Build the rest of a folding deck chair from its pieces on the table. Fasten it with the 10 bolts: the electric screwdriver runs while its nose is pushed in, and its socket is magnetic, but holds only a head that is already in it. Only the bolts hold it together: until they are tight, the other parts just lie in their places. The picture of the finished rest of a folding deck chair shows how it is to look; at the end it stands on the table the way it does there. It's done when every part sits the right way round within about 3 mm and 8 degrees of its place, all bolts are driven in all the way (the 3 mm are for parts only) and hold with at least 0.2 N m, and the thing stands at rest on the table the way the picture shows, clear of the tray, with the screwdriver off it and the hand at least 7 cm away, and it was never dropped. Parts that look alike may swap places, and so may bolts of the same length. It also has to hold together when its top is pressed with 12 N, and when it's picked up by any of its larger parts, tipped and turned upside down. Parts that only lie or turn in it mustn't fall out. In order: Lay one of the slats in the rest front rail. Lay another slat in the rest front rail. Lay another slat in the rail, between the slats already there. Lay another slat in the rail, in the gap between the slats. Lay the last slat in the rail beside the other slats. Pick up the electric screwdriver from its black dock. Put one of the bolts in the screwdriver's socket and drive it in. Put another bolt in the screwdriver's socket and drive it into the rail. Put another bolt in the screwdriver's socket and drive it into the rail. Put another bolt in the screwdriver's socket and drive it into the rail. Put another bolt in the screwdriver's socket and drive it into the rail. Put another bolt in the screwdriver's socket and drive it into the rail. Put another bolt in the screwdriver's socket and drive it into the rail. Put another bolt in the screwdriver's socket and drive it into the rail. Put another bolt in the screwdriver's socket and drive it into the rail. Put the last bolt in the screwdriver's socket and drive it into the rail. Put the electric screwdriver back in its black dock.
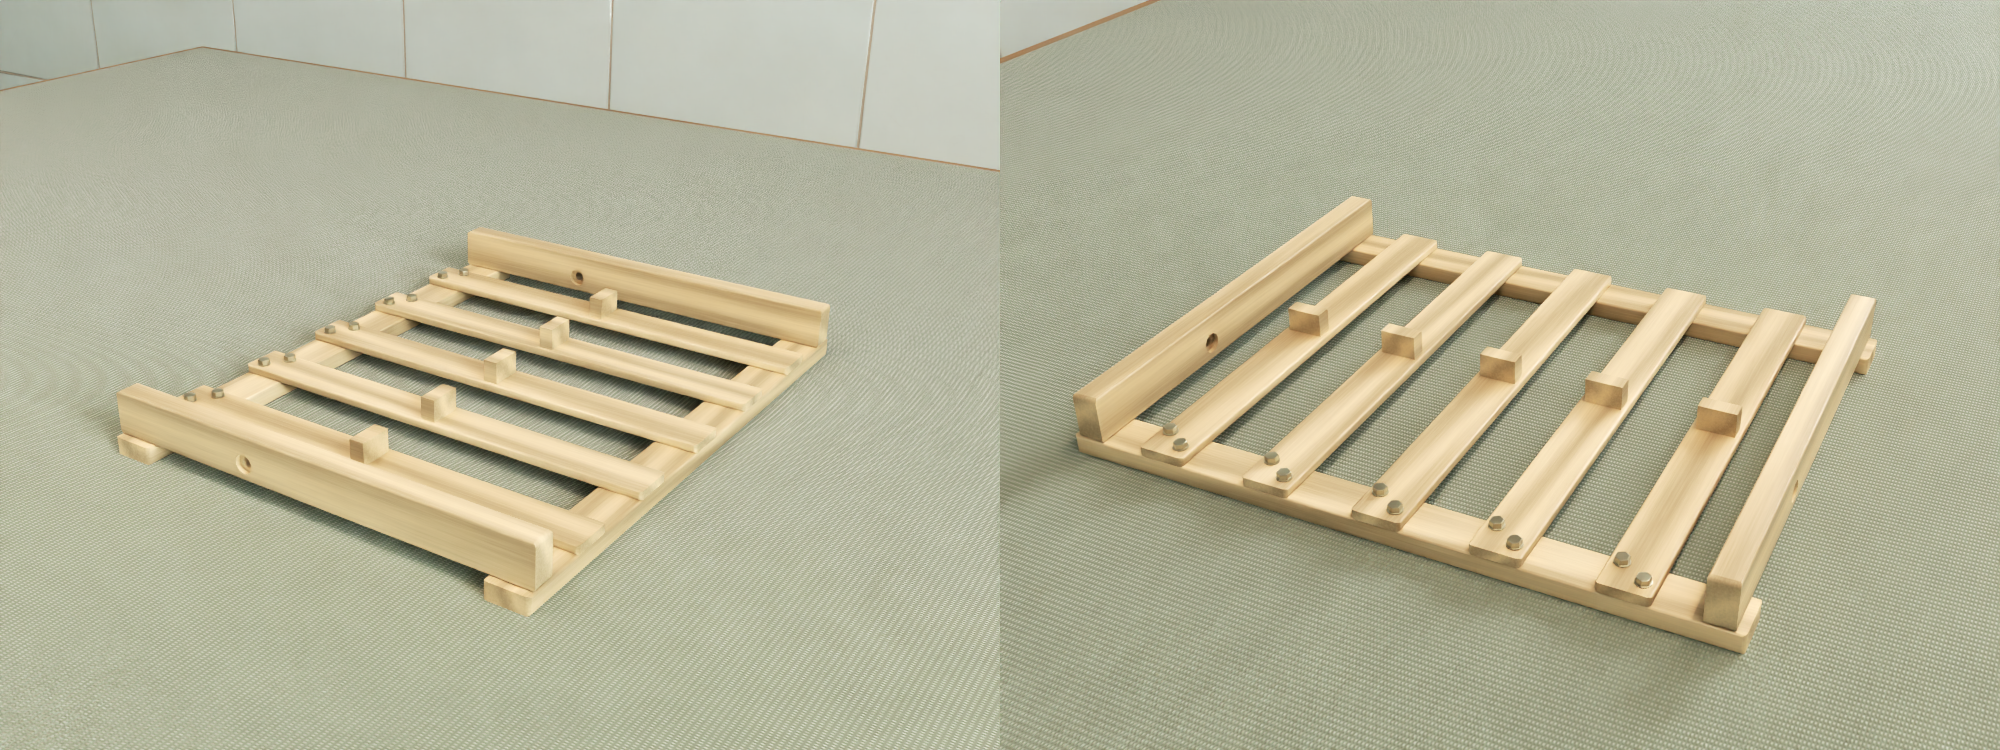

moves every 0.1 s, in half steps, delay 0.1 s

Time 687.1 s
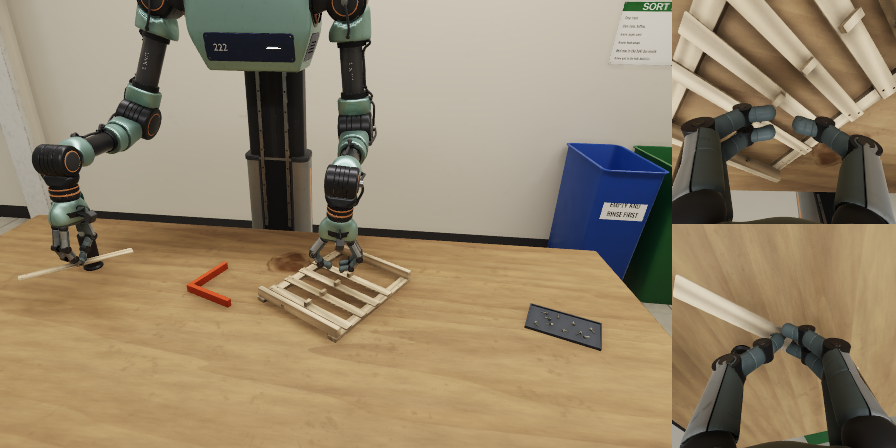C525 R350629476498600496463495407000t500491645i512506647m488509647e364564556 L502637475494599510400494501016t500517630i512484631m488484630e515568549

R544508546506516499500
R525504528504510499500i500498499
R510500513
hold
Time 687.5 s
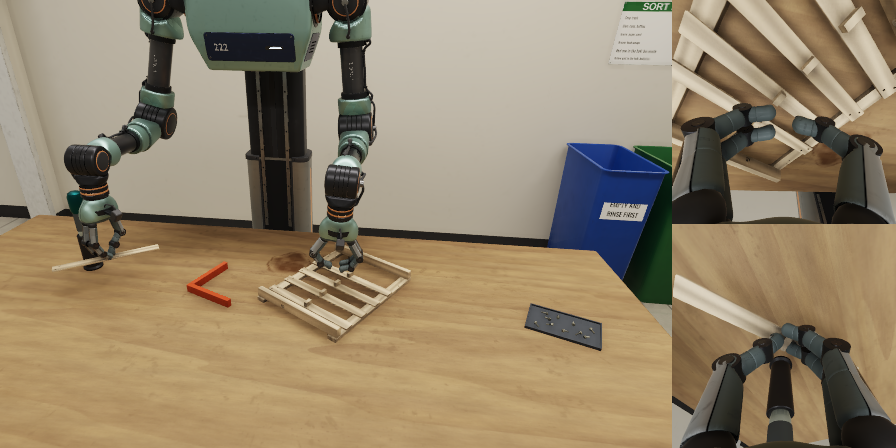C525 R360631485498600499451499413000t500491645i512505647m488509647e371566564 L502637475494599510400494501016t500517630i512484631m488484630e515568549

Ri500499499
hold
Rt500504499
hold
